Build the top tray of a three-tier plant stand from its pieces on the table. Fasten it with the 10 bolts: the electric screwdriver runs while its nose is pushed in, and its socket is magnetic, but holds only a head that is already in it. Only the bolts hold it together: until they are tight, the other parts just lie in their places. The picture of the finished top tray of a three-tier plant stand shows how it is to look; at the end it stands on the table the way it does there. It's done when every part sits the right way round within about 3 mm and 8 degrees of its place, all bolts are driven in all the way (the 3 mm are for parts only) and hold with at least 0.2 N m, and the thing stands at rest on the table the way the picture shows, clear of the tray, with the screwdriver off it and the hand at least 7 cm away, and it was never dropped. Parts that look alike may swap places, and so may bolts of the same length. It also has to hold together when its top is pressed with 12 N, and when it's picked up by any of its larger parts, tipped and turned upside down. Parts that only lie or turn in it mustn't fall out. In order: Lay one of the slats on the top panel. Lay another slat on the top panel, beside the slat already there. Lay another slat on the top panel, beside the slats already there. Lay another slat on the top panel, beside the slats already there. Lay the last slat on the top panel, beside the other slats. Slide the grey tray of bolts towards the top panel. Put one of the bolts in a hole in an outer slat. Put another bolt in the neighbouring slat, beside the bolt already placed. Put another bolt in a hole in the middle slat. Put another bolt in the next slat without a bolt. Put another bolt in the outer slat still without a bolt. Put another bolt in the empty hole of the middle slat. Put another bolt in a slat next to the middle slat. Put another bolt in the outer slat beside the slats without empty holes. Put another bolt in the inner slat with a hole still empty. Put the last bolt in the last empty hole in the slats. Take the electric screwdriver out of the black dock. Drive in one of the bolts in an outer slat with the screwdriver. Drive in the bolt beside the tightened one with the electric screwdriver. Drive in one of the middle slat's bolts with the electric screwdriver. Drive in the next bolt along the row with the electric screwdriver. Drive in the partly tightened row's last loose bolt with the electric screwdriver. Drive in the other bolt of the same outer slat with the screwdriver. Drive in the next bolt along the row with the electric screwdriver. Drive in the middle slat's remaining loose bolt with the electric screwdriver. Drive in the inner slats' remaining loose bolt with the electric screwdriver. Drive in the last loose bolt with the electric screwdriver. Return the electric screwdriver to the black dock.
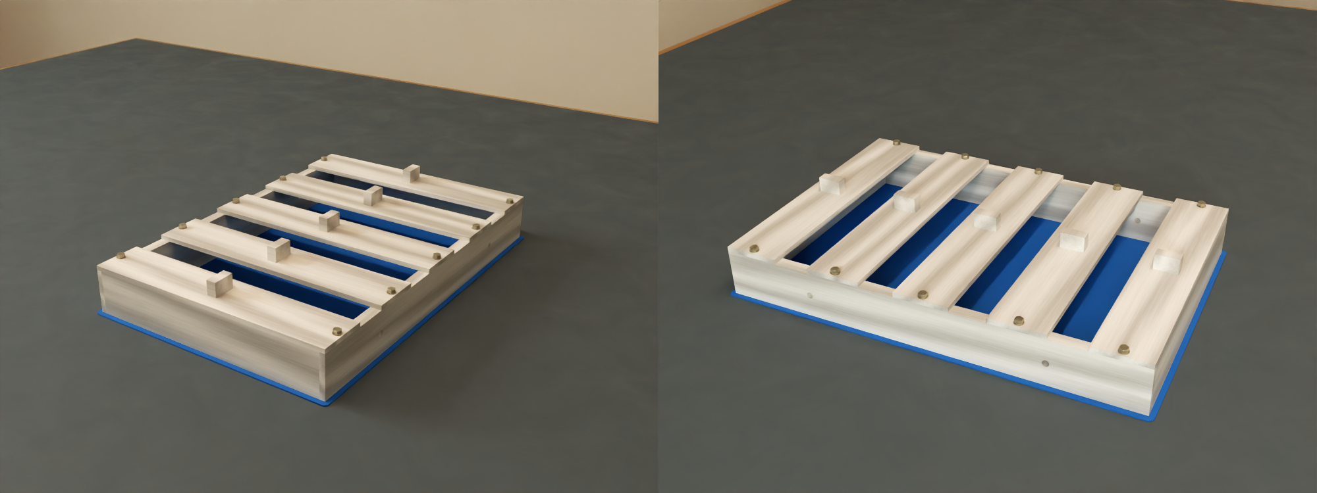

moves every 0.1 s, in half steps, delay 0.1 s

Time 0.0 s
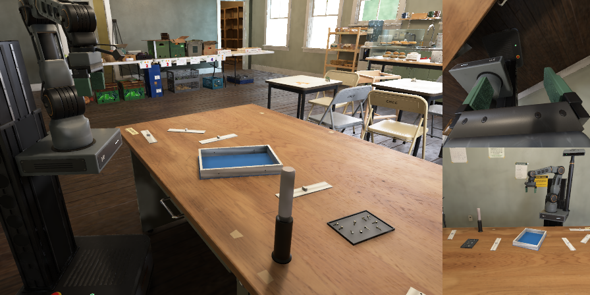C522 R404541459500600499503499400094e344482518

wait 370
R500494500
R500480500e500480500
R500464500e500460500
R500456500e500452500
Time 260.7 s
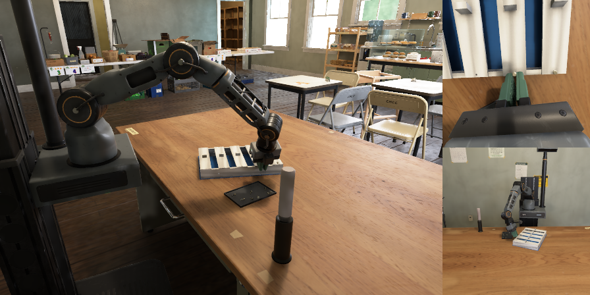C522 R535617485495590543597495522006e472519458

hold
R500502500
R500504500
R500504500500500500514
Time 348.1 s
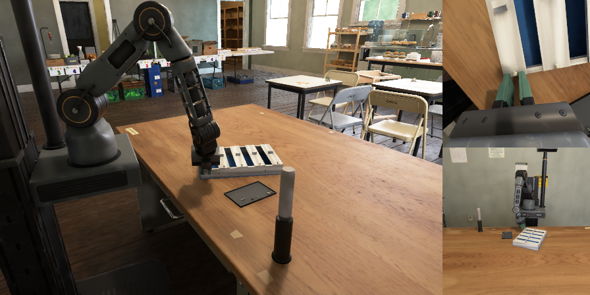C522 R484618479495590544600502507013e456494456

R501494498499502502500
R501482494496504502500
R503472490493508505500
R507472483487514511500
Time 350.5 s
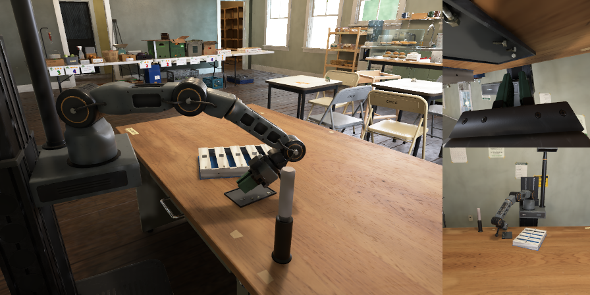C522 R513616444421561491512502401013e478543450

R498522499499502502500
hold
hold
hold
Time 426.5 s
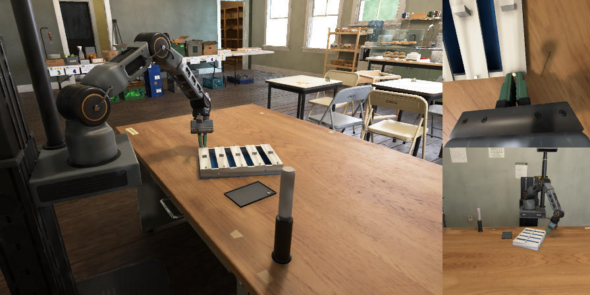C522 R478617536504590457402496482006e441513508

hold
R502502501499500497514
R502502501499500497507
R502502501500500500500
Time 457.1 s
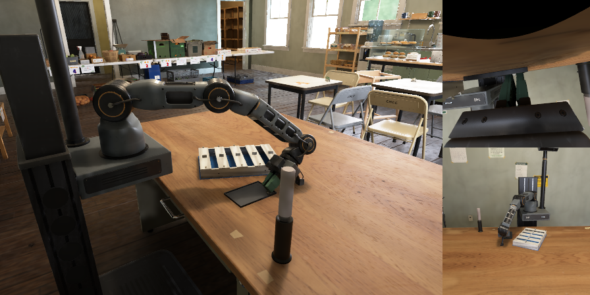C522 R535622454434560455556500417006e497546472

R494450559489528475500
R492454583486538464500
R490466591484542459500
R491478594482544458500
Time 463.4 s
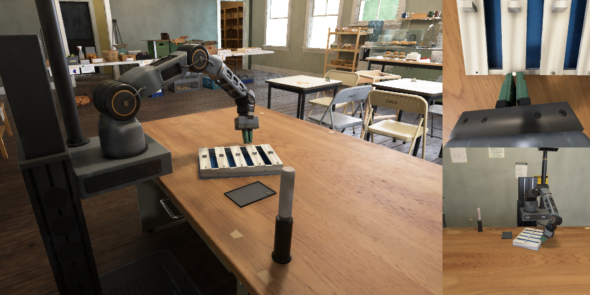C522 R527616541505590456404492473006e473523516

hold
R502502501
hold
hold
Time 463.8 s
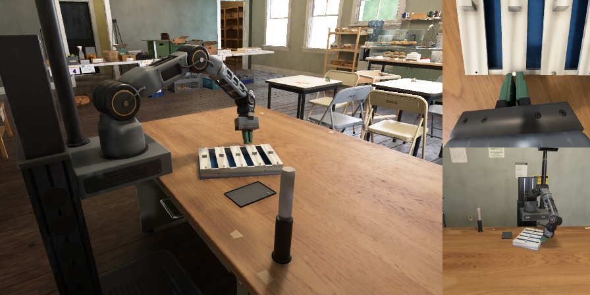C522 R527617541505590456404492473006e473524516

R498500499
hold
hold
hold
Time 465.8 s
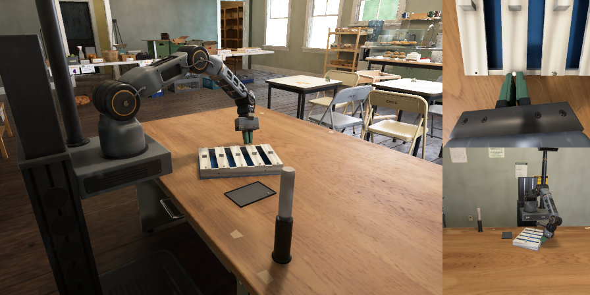C522 R527617541505590456404492473006e474524516

hold
hold
hold
hold
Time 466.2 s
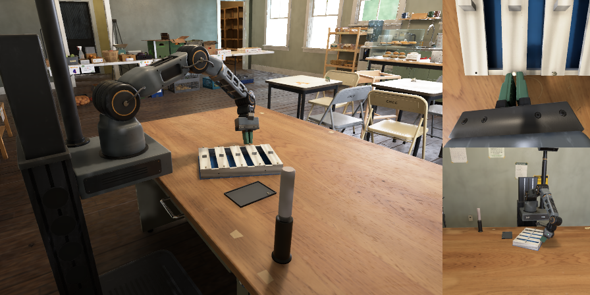C522 R527617541505590456404492473006e474524516

hold
hold
hold
hold
hold
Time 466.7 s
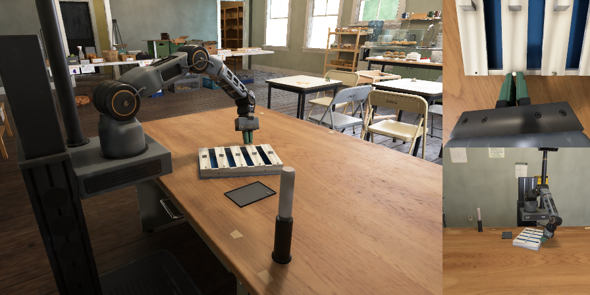C522 R527617541505590456404492473006e474524516

hold
hold
hold
hold
hold
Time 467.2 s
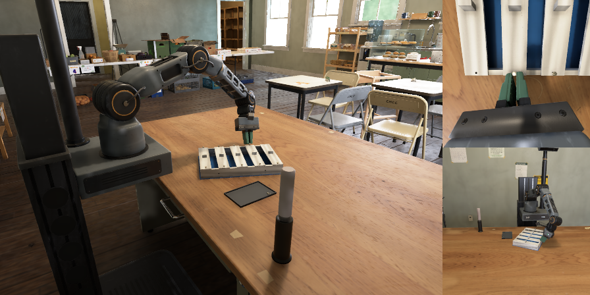C522 R527617541505590456404492473006e474524516

hold
hold
hold
hold
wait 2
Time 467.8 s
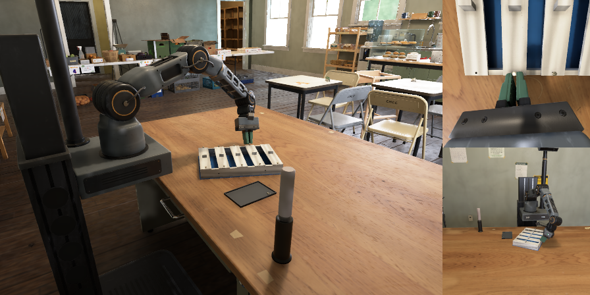C522 R527617541505590456404492473006e474524516

hold
hold
hold
hold
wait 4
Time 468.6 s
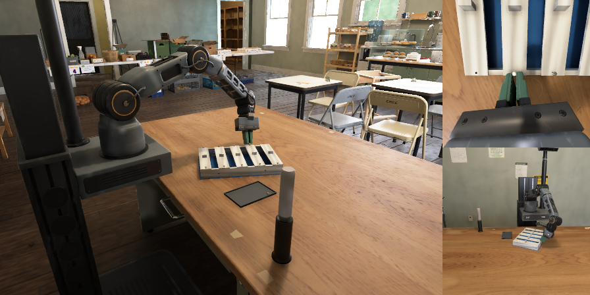C522 R527617541505590456404492473006e474524516

hold
hold
hold
hold
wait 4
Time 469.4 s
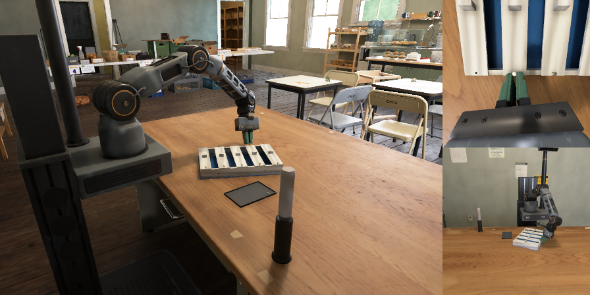C522 R527617541505590456404492473006e474524516

hold
hold
hold
hold
hold
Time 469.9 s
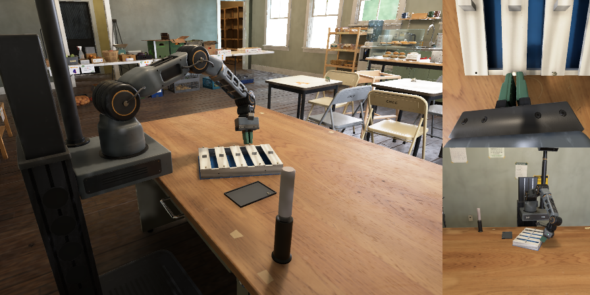C522 R527617541505590456404492473006e474524516

hold
hold
hold
hold
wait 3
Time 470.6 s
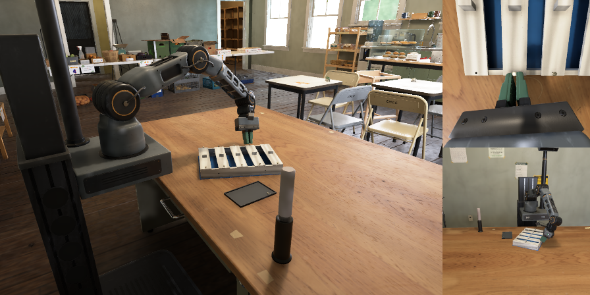C522 R527617541505590456404492473006e474524516

hold
hold
hold
hold
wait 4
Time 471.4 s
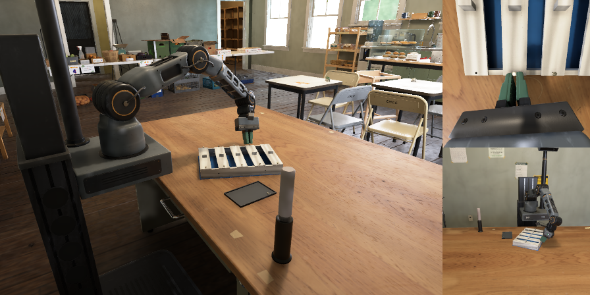C522 R527617541505590456404492473006e474524516

hold
hold
hold
hold
hold
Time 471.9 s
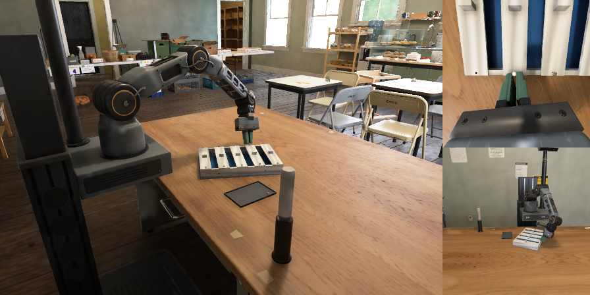C522 R527617541505590456404492473006e474524516

hold
hold
hold
hold
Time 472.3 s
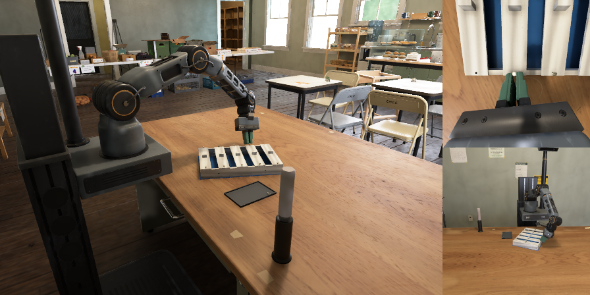C522 R527617541505590456404492473006e474524516

hold
hold
hold
hold
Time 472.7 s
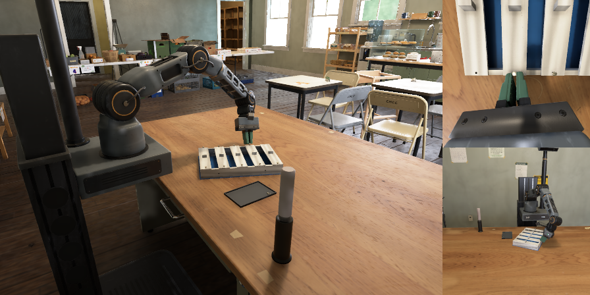C522 R527617541505590456404492473006e474524516

hold
hold
hold
hold
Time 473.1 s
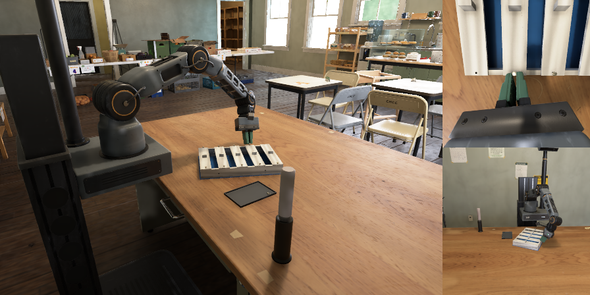C522 R527617541505590456404492473006e474524516

hold
hold
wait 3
R498502499
R500504500
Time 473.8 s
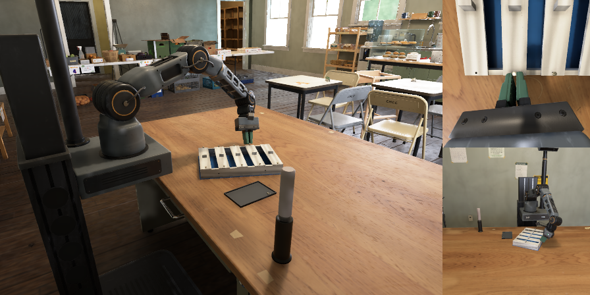C522 R527617541505590456404492473006e474524516

R500504500499500502514
R500502500500500500507
hold
hold
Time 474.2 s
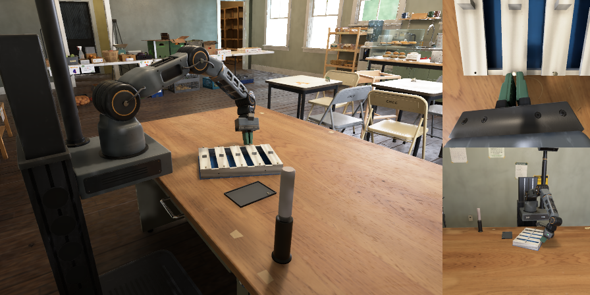C522 R527618541505590456404492473006e474524516

hold
R500486500502504501500
R499464497506508501500
R500454472517518503500
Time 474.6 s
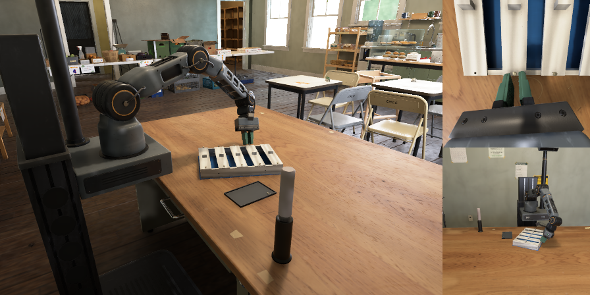C522 R527617541504590457404492474013e474524516

R502456439528530504500
R506466416535540504500
R507476410538546501500
R507488410540548498500
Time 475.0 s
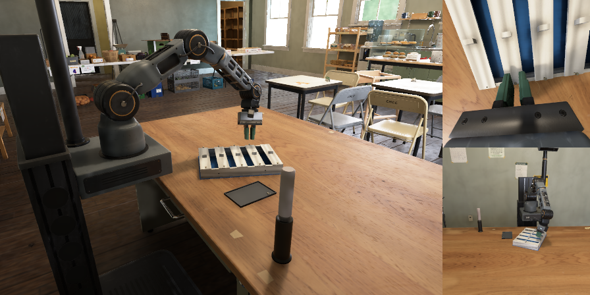C522 R528608530496596474401493492013e474509504

R510496409541548493500
R512500410539548488500
R513500416537548487500
R515500421537546484500
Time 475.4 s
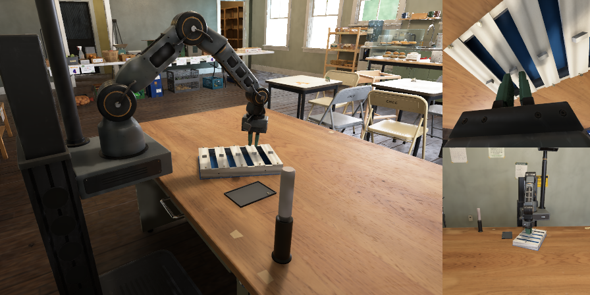C522 R530606510497600506404496527013e475498486

R515498426533544482500
R511498435529540482500
R511498444523534483500
R509502452518528485500
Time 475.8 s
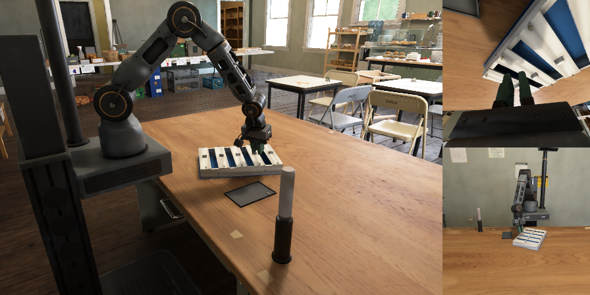C522 R533606494516594529417497556013e473493473

R508504457515524486500
R508504457513522485500
R508504457513522485500
R507504456512524484500
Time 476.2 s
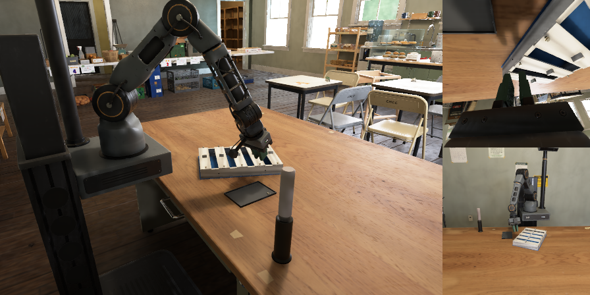C522 R535607482534587536430498572013e473492464

R509506452512526484500
R513506445514528480500
R513508436514530476500
R516516424513536473500
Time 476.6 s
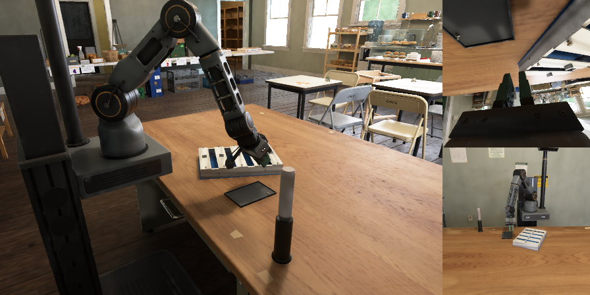C522 R536608473549579536443498582013e474493459

R518528411512538470500
R514538423509532473500
R507542447505524480500
R503536474501514489500
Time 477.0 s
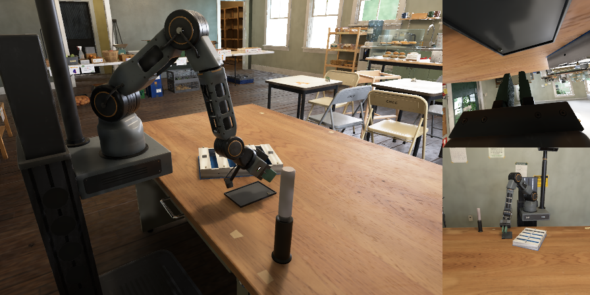C522 R539614456572564527465499594013e479501449

R500528491
R500516500
hold
R499500502
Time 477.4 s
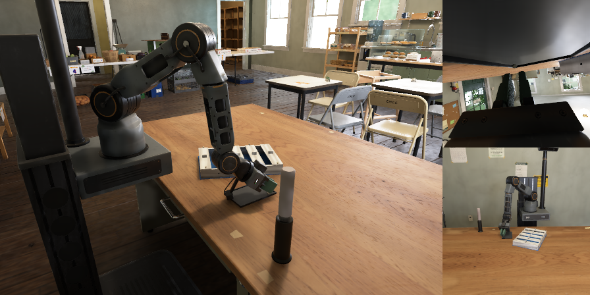C522 R539620452576560523471500596013e483507447

hold
hold
R500500500
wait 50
R499504502500496500500
R496510502500492500500
R496510502
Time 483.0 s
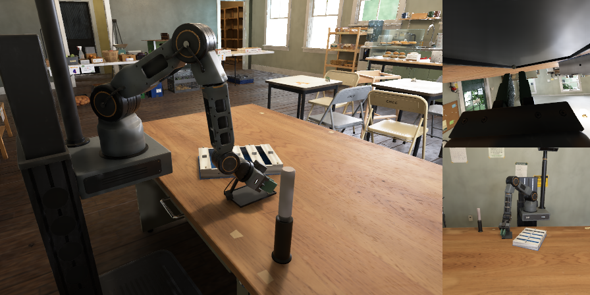C522 R539620453576560525469500595013e483508446

R499506502
R500504504
R499502506
R498500508
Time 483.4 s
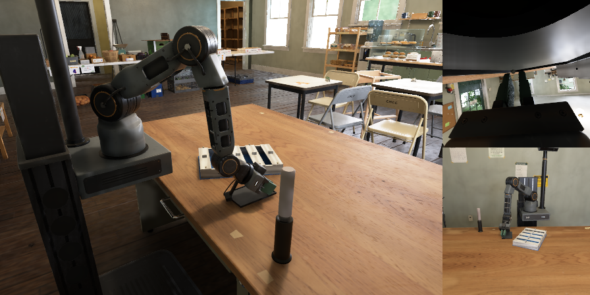C522 R539622454575560526468500595013e483509446

R497500510
R497500510
R498500508
R498494503
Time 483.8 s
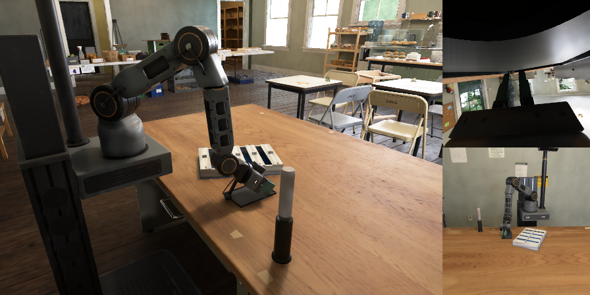C522 R538622455575560526468500595013e484509447

R500486500500500500517
R501488498
hold
hold
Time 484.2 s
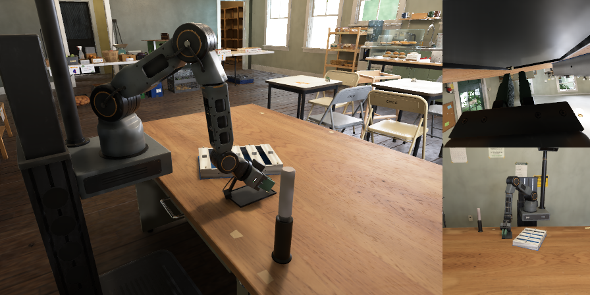C522 R538620456575560526468500595013e483507448

hold
hold
hold
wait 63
R499498502500490500500
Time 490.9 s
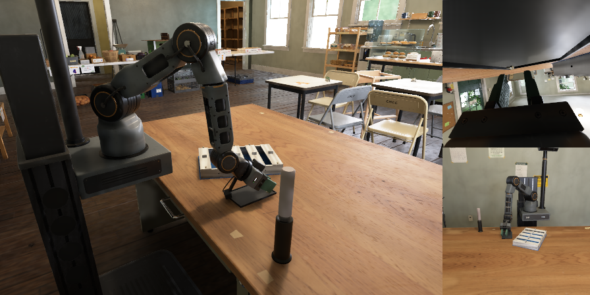C522 R538620456575560526468500595030e483507448

R498498503500476500500
R500498504500462500500
R496498507500452500500
R493496508500446500500
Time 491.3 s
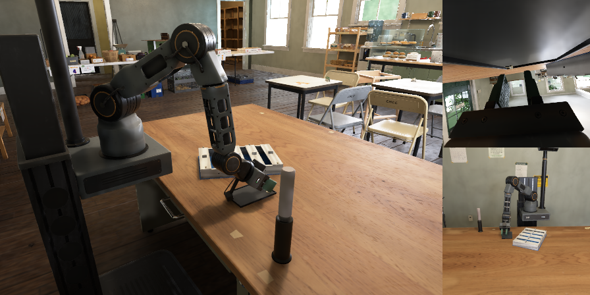C522 R538620456570560538453500588030e482508445

R492496507500444500500
R493496508502440501500
R492496507502436501500
R491496504500434500500
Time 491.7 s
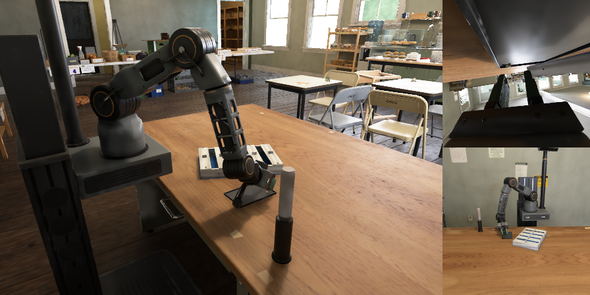C522 R537619458545560566417500556030e482512438

R489496503500434500500
R488496505500434500500
R488496505500434500500
R488496500500434500500
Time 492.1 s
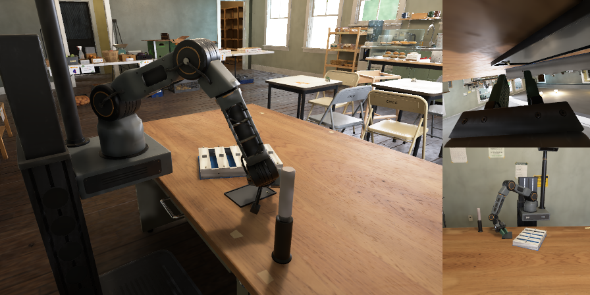C522 R535618459509560579401500511030e486520438

R489496499500434500500
R491498500500434500500
R492498498500436500500
R491498495500436500500
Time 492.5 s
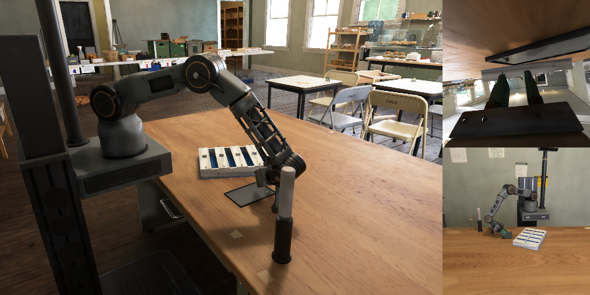C522 R533617458474560575406500467030e490527441

R491498495500434500500
R493498496500434500500
R494498494500434500500
R493498492500434500500
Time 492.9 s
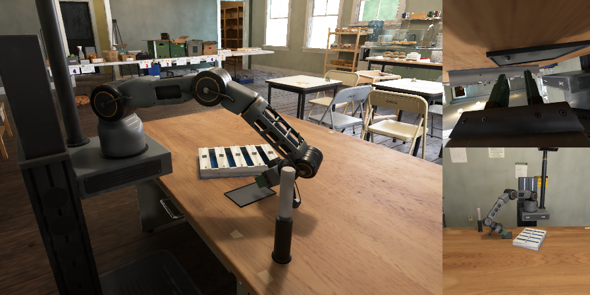C522 R531616457438560550437500422030e495539449

R493496492499434502500
R495496493499434502500
R498498492500434500500
R499498490500434500500
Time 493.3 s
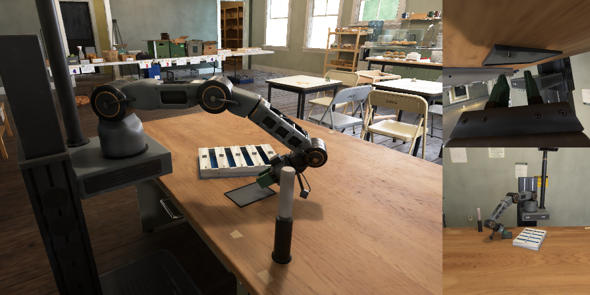C522 R530616455422560519476500403030e496543455

R499496490500434500500
R500496491500434500500
R503496490500434500500
R505498491500434500500
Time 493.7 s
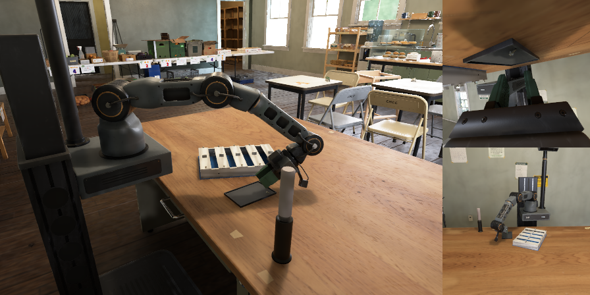C522 R530615453423560480525500403030e497541464

R507496492500434500500
R506496494501434498500
R507496495501436498500
R510498494498436499500
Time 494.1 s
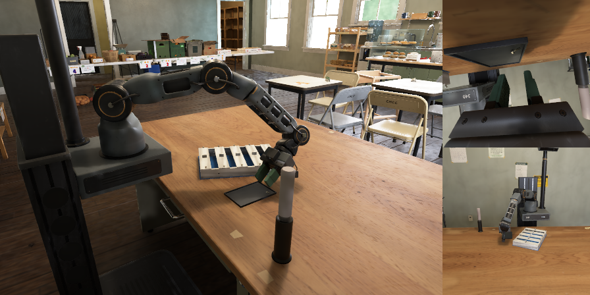C522 R531614451442560445569500427030e495531473

R512502495498434499500
R511502497500434500500
R510502499500434500500
R511502497500434500500
